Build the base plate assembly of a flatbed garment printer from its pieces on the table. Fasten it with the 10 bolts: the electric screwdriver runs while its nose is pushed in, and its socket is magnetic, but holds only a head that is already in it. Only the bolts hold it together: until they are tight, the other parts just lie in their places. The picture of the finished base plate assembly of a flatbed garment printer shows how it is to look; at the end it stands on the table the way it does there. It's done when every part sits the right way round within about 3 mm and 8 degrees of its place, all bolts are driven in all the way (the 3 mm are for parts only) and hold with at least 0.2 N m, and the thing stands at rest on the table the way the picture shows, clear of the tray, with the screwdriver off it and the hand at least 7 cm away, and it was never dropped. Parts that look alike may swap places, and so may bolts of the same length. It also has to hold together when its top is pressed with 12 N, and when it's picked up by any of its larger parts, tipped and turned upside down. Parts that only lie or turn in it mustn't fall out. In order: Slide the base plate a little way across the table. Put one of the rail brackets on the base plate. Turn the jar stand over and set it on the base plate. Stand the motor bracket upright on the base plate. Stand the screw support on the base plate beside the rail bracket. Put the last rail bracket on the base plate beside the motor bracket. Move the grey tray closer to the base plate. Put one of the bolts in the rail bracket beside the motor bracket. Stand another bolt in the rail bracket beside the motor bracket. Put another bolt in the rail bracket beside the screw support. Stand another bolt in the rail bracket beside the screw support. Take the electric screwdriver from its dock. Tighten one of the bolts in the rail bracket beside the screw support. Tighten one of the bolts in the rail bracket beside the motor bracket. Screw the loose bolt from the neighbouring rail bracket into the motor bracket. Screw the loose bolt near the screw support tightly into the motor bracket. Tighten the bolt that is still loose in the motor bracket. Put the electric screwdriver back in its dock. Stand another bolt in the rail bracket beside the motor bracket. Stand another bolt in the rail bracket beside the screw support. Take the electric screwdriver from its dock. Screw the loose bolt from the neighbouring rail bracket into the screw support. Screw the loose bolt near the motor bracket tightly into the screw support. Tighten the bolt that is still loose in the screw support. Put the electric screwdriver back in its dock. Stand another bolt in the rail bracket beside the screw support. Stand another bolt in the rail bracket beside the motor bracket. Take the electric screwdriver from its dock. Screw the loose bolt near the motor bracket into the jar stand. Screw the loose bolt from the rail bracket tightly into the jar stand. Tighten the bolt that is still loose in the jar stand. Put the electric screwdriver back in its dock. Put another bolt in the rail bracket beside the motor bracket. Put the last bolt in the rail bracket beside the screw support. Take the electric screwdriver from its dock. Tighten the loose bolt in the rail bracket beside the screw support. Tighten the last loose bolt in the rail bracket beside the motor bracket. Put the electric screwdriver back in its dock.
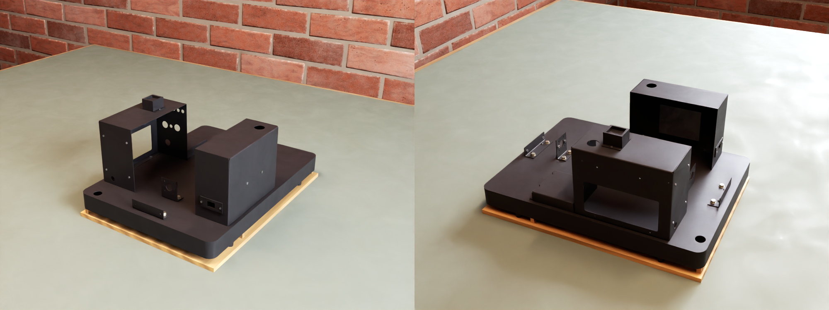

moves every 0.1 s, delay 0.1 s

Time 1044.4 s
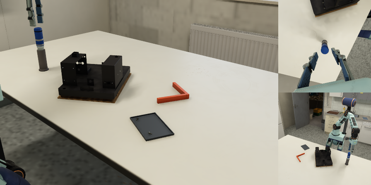C525 R386566591500600501482501402058e364472509

hold
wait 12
R500498500
R501496499
R504494496500501500503
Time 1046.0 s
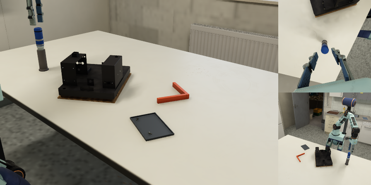C525 R386565591500600500482500402058e365472509

R510494491500503500503
R517496485500506500494
R524499478500509500500
R529503473500511500492
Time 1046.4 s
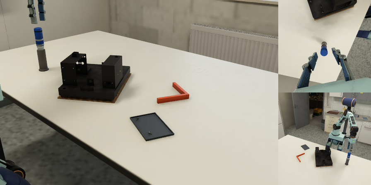C525 R392563586500600501475501403057e367468505

R534506470500512500500
R535508469500513500500
R536509468499513500500
R535509468499513500496
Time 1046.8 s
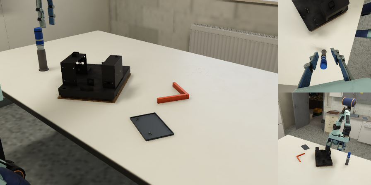C525 R406566573500600501457501409053e371464498

R535510467500513499500
R534509466500513499500
R533509467499513500500
R533509467499513500495
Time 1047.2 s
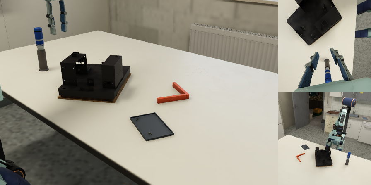C525 R422570559500600501440501420049e375462494

R534508466499513500500
R533507465500513500500
R534508464500513499500e508499497
R533510464500513499496
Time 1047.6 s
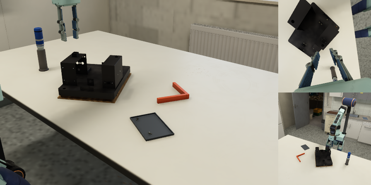C525 R437574543500600501426500433044e380461492

R531510465499513500500
R531509465499513500500
R531508464500513499500
R529508465500513499495
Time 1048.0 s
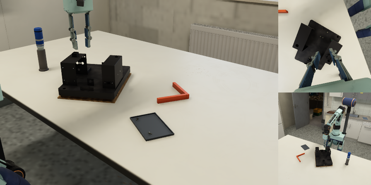C525 R451578528500600500414500449040e386462492

R529509464500513500500
R529510463499513500500
R529510463499513500500
R529510463500513499496
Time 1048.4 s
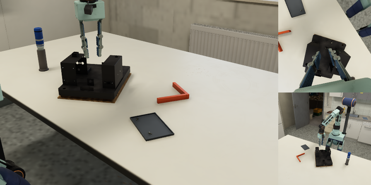C525 R465583510500600500405500470035e394465493

R528511463500512499500
R527513463500512499500
R527516463499512500500
R525517463499512500496
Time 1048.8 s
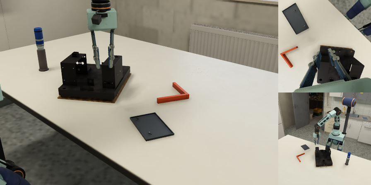C525 R477588493500600500401500488031e405469494

R524519463500512499500
R524519463500512499500
R524520462500512499500
R524520462500512499496
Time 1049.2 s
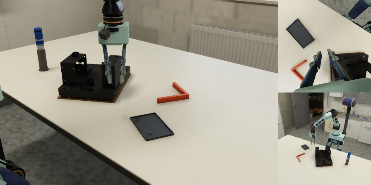C525 R488597477500600500400500507027e418476492

R522519463500512499500
R523519462500512499500e529522493
R524520462500512499500
R524520463499512500496
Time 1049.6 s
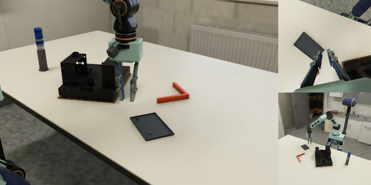C525 R497605462500600500403500523023e432486488

R524519465499512500500
R522517467500511499500
R519515470500509499500
R515512476500507499500
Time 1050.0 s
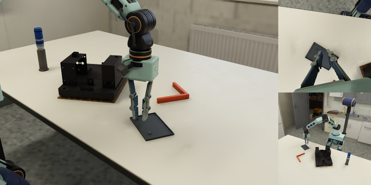C525 R507613447500600500408500539019e443496481

R510508484500505499500
R505504491500503499503
hold
R501500500499500499500
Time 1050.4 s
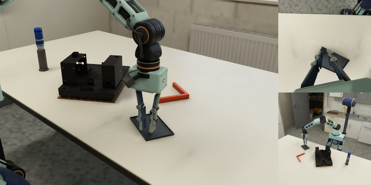C525 R511616441500600500411500545022e446499478

R500500500499500499496
R500500500
hold
hold
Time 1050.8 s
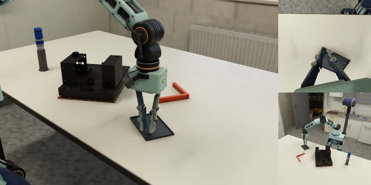C525 R511616441501600500411501545018e446499479

hold
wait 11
R501498500500498500500
R501497500500494500500
R502497500500488500500
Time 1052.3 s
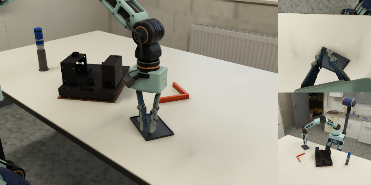C525 R511615441501600499409501541018e446499479

R503497501500482500503
R503498501500476501500
R503498500500470500496
R504499500500467500500
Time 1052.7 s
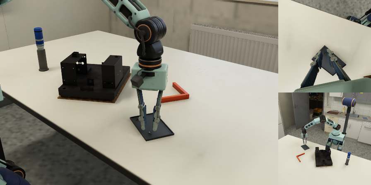C525 R512614441501600500400501501015e446497475

R504500501500466500496
R504501502500466500500
R503500502500466500500
R503499502500466500500
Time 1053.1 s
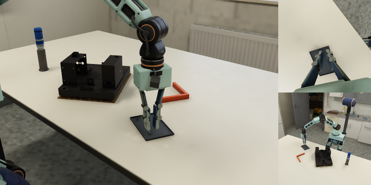C525 R514614442500600499413500451014e446496471

R504500502501466500500
R504501503501466500500
R503501503500467500503
R502501503500472500500
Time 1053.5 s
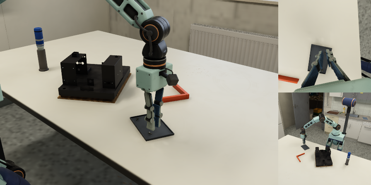C525 R515614443500600500443500418017e447495466

R501502502500477500495
R501503501500484500500
R501502501500490500500
R500501500500495500500
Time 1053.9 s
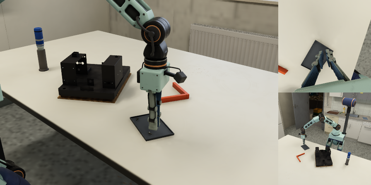C525 R516615444500600500466500406013e447495464

hold
hold
hold
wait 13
R500502500500502500500
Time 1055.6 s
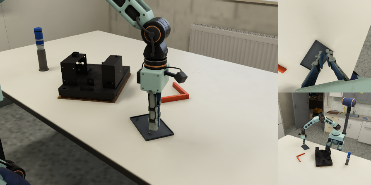C525 R516615444500600500468500405013e447495464

R498503501500506500500
R496506501500512500500
R495509501500518500500
R495512501500518500500
